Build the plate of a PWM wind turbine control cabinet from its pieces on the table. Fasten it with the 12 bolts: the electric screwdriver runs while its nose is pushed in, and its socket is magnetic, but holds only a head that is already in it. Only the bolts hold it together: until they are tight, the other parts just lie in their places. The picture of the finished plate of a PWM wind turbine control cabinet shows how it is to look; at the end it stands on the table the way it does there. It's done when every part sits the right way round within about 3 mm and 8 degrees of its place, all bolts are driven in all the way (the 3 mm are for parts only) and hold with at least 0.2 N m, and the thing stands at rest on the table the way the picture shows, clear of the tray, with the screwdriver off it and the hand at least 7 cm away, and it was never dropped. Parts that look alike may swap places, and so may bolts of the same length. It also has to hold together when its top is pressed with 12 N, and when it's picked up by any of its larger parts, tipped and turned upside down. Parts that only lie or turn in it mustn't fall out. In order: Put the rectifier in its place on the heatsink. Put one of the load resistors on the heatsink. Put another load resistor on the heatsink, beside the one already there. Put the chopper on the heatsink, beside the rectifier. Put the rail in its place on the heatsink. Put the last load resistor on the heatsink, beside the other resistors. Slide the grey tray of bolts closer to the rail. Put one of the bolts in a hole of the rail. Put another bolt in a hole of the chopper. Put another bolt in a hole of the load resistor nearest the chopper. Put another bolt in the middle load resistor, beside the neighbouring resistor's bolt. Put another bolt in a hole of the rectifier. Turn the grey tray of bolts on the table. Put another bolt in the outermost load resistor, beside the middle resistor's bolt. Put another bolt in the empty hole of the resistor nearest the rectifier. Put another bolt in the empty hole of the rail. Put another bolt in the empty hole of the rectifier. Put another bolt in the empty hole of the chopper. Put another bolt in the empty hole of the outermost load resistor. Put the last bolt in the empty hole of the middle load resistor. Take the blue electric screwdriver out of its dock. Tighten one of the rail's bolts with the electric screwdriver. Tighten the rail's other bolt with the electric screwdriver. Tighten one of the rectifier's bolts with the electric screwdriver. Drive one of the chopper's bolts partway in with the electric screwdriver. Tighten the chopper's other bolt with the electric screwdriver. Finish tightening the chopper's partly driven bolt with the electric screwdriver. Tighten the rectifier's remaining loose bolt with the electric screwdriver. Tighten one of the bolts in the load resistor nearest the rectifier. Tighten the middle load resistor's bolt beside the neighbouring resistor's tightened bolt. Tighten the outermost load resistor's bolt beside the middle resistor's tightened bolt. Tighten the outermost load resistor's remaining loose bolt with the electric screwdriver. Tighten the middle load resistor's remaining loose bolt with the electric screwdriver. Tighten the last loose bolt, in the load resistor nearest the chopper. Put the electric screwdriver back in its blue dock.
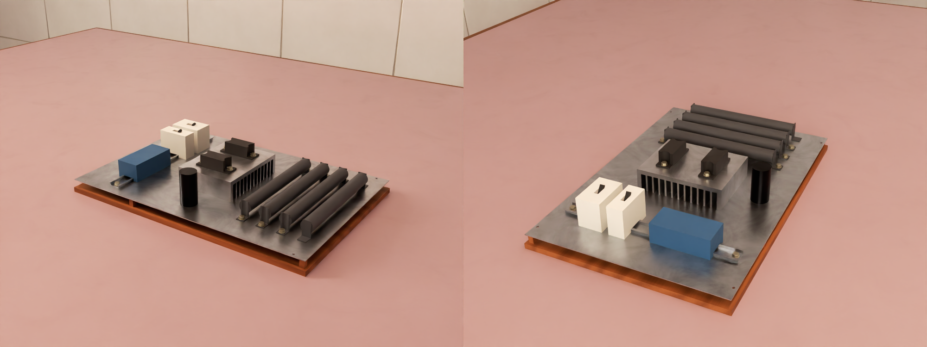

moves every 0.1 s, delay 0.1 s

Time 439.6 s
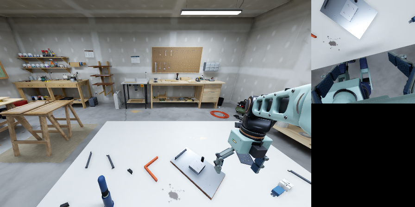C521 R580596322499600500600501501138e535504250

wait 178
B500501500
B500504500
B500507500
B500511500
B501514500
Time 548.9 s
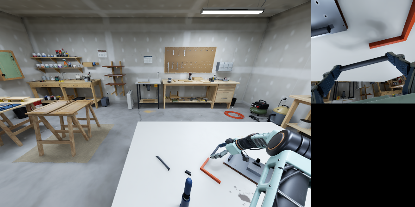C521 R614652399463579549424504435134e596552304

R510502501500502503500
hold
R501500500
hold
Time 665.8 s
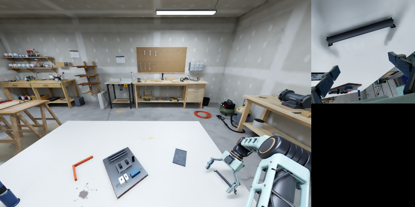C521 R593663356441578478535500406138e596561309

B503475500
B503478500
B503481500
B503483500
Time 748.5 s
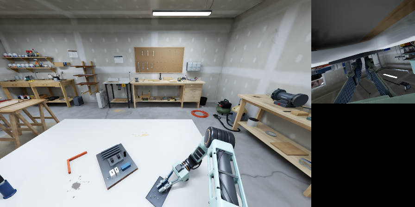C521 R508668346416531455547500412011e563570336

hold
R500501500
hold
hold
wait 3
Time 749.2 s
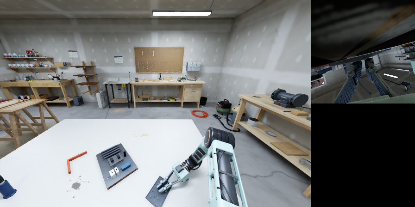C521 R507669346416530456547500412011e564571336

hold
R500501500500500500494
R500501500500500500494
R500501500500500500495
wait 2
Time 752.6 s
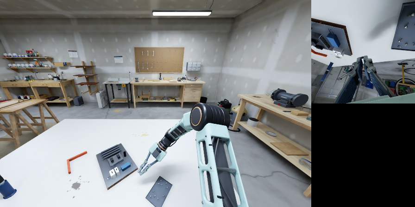C521 R477648358435569467573545449006e541537324

R476499510514490495500
R477500509514490495500
R477501509513489495500
R476501510513489495500
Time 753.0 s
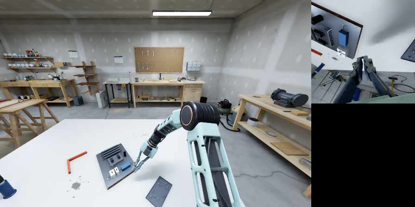C521 R466649362445579473583548472006e532535322

R476500510513489494500
R476500510512488494500
R477501510511488494500
R477501510511488494500
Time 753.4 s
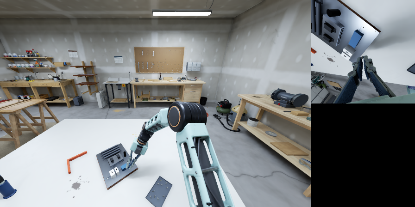C521 R455649367457588481590543499006e518535320

R476500509511487494500
R477501509511487493500
R477502510510487493500
R477501510509487493500
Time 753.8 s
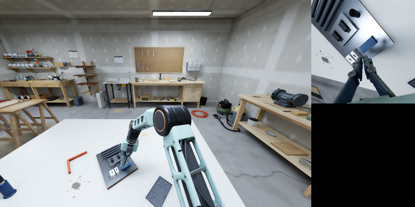C521 R445649371468594488592534521006e509537319

R477501510509487492500
R476500510509487492500
R476500510509487492500
R478501509508487492500
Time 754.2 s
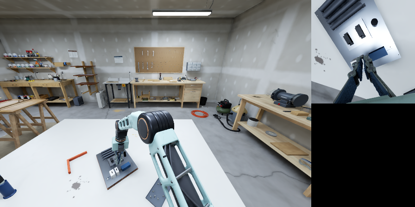C521 R435649375481598495588519544006e497542318

R480502508506488492500
R483503507505490494500
R488504506504493496500
R493504503503496497500
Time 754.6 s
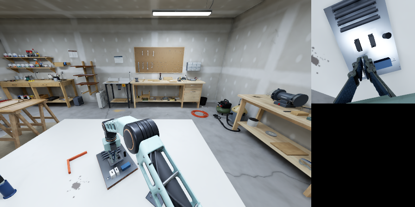C521 R426650378493600502580505560006e487550317

R496504501
R499503501501499500500
hold
hold
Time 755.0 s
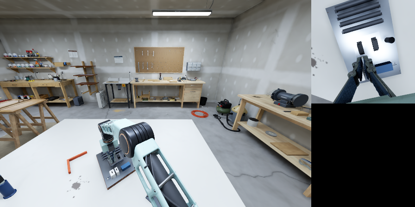C521 R424652380495600505577501564006e484552317

hold
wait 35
R500501500
R499502500
R499505501
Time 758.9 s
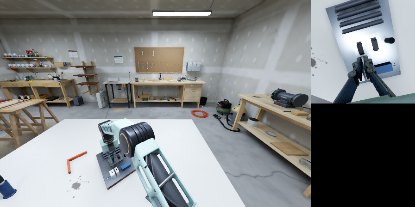C521 R424652380495600505577501563006e484553317

R498508502
R498508502
R499507502500500501500
R500506501
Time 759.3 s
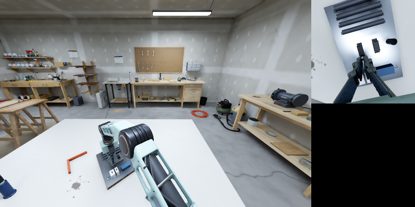C521 R423655380495600505577501564006e483555317

R500504500
R499502500
hold
hold
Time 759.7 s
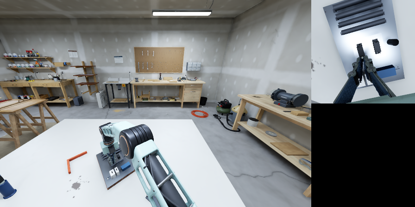C521 R423657381494600505577501563006e483556318

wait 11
R500500500500500499500
R500500500500500498500
hold
R500501500
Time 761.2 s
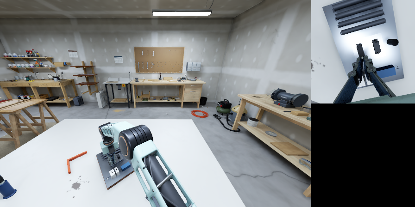C521 R423656380496600505577500563006e482556318

hold
R500501500
R500501500
R500502500
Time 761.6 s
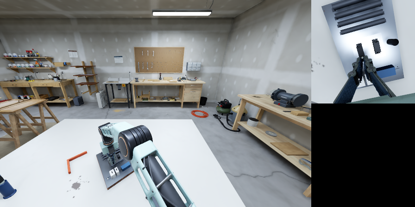C521 R423657380496600505577500563006e482557318

hold
R500501500
R500501500
hold
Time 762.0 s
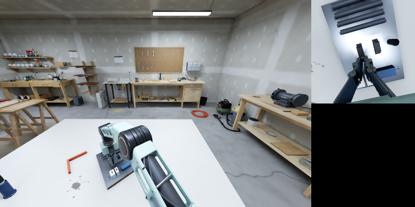C521 R423657380496600505577500563006e482557318

R500501500
R500501500
hold
R500501500
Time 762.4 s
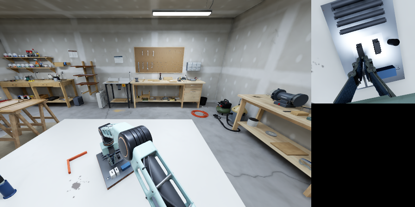C521 R423658380496600505577500563006e482557318

R500502500
hold
hold
R500500500
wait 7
R500501500
R500502500
R500503500
R499503500
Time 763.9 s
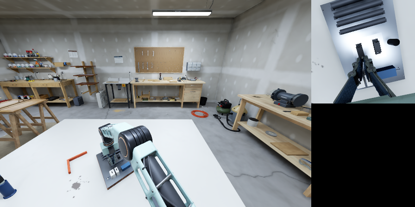C521 R423658381496600505577500563006e482557318

hold
R499502499
hold
R500502499
R501502499
R501502500
R500502501
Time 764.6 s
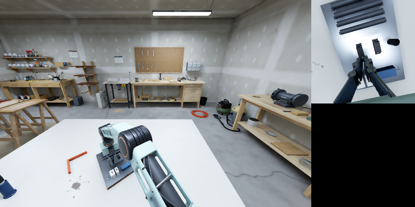C521 R423658381496600505577500563006e482557318

R499502501
hold
R499502500
R500502500
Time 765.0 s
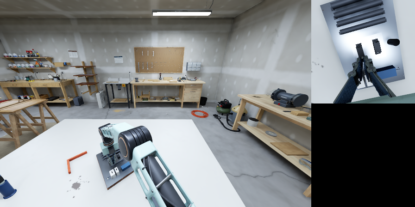C521 R423658381496600505577500563006e482557318

hold
hold
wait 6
R500502500500500500506
hold
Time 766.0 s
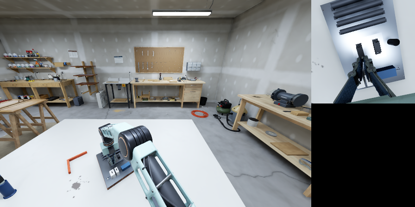C521 R423658381496600505577500563006e482557318

R500502500500500499507
hold
hold
R500502500
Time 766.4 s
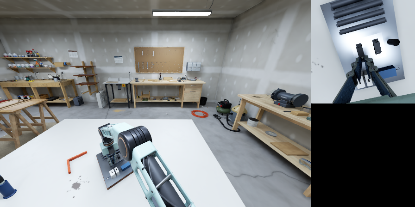C521 R423658381496600505577499563013e482557318

hold
hold
hold
hold
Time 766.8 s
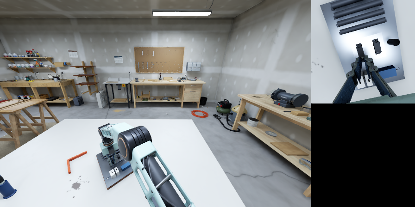C521 R423658381497600505577499563013e481557318

hold
hold
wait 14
R500500500
R501498499
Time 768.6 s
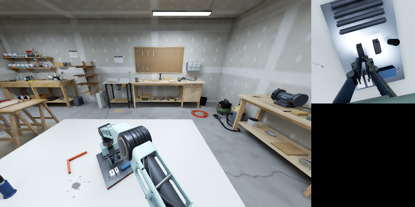C521 R423658381497600505577499564013e481557318

R501495499
R501491499
R503488498
R507487496499499500504
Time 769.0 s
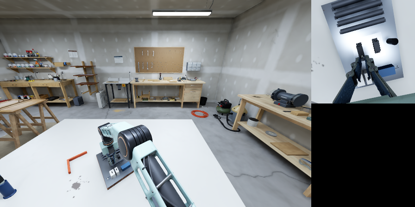C521 R423655380497600505577499563013e483554317

R513488492499498500500
R520490489500497500500
R529493485499496499500
R536495482499495499500
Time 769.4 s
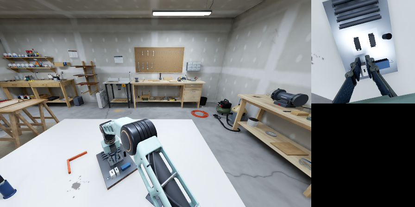C521 R431650376496600505575500566017e489544314

R540498479499495499500
R542499478499495499500
R543501478498494499500
R542500478498494499500
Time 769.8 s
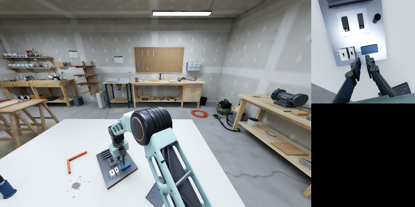C521 R446650368497600504570499571017e497534310

R542500478498494499500
R543500477498494498500
R542500477499494498500
R541501478499494499500
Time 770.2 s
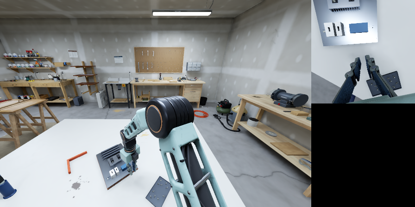C521 R465650359498600502563500578017e508524305

R541503479498494499500
R540507480498495499500
R536513481498495499500
R531518484499496499500
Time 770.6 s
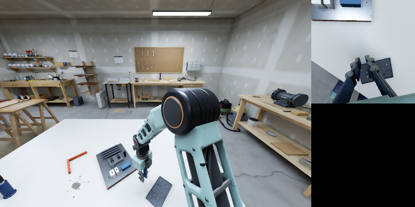C521 R484652349499600500556500583017e518518299

R524520488499497499500
R517518491499498499500
R510513495
R505508497500499499500
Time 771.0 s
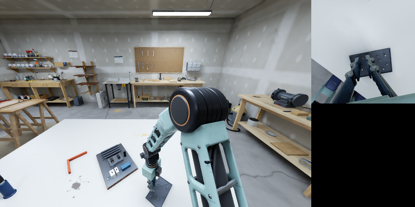C521 R495660344499600499551501586017e521518301

hold
hold
hold
hold
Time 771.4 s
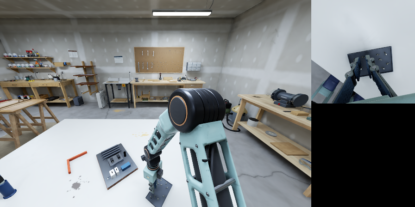C521 R496662343500600499551501586017e520519302

hold
hold
R500501500
hold
R500500500
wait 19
R500501500
R500504500
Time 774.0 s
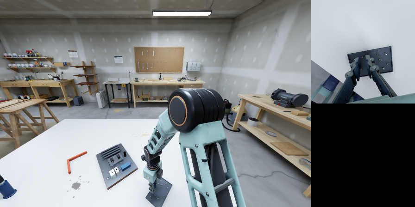C521 R496662343500600499551501586017e520519302

R500507501
R500509501
R500509500
R500509500
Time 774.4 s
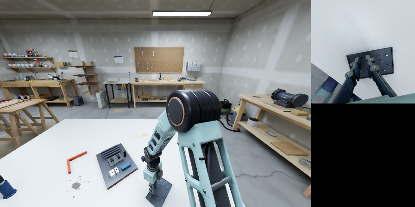C521 R496664343500600499551501586017e519520304

R500508500
R499505500
hold
R500501500
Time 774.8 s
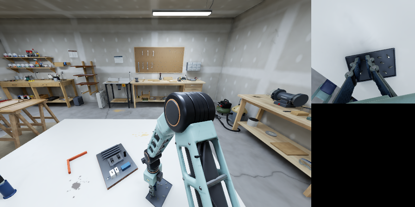C521 R496668343500600499551501586017e518522306

R500501500500500500483
hold
hold
hold
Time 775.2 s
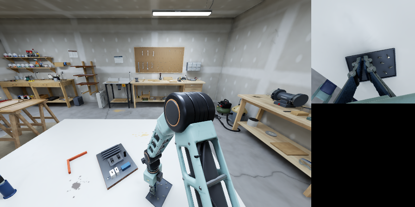C521 R496668343500600499551501586006e518522306

hold
hold
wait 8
R500499500
R500498500
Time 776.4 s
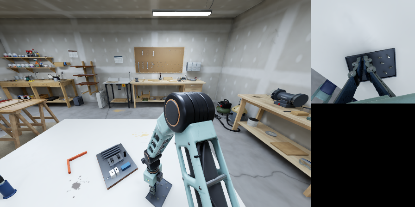C521 R496668343500600499551501586006e518522306

R500497500
R500496500
R500495500500501500500
R500494500500502500500
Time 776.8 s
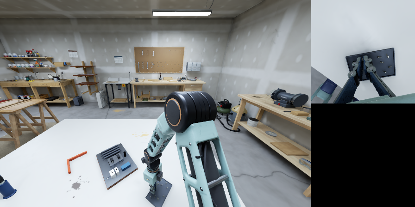C521 R496666343500600499551501586006e519522305

R501495500500505500500
R501496500500509500500
R501498500500512500500
R502499500500515500500
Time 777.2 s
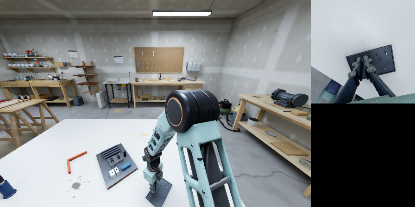C521 R496664343500600499559501580006e519520303

R503500501500517500500
R502500501500517500500
R502500500500517500500
R503500500500518500500
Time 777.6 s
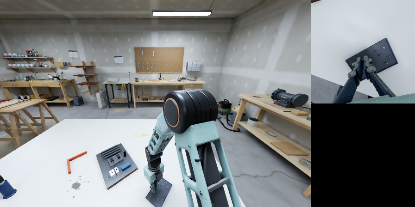C521 R497664343500600499578501563006e517520303

R503500501500518500500
R502500500500518500500
R503500500500518500500
R502500500500518500500
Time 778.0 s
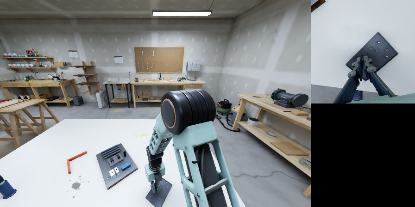C521 R499664343499600499592501539006e516520302

R502500501500518500500
R502500501500517500500
R503500500500517500500
R503500500500518500500
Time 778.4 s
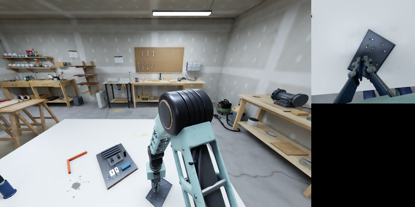C521 R499664343499600499599501512006e514520301

R503500500500518500500
R502500500500518500500
R502500500500518500500
R503500500500518500500
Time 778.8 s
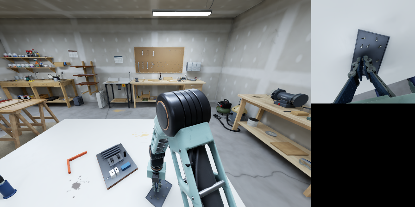C521 R500664343499600500599501484006e513520300

R503500500500517500500
R502500500500518499500
R502500500500518499500
R502500500500518500500
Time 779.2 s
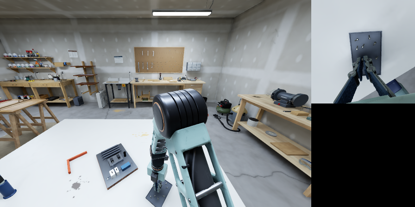C521 R501664343499600500591501458006e511520300

R503500500500518500500
R503500500500518500500
R502500500500517500500
R503500500500518500500
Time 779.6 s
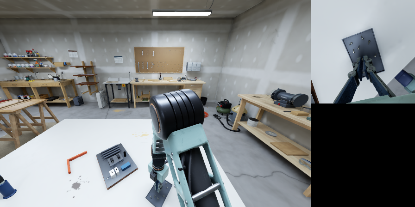C521 R502664344499600500576501435006e509520299

R503500500500518500500
R502500500500518500500
R502500500500517500500
R503500500500518500500
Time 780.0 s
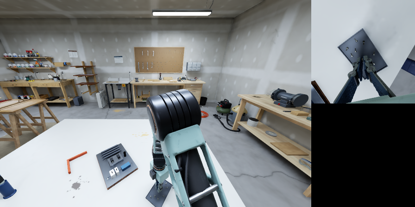C521 R503664344499600500555501416006e507520298

R503500500500518500500
R502500500500517499500
R502500501500518499500
R502500501500518500500
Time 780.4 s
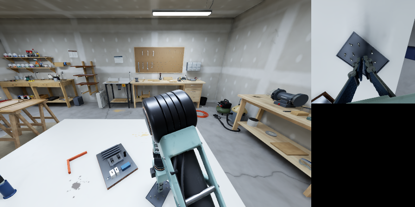C521 R504664344500600501530501405006e505521298

R503500501500517500500
R503500500500517500500
R502501500501517500500
R502501500501517500500
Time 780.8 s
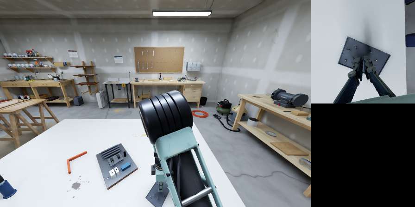C521 R505664344500600501503501400006e504521297

R502502500500514500500
R501503500500510500500
R501504501500506500500
R501505500500504500500
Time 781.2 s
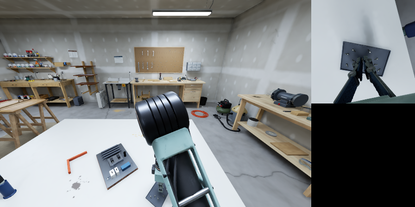C521 R506665344500600501484501401006e502522297

R500506500
R500505500
R500503501
R500502500
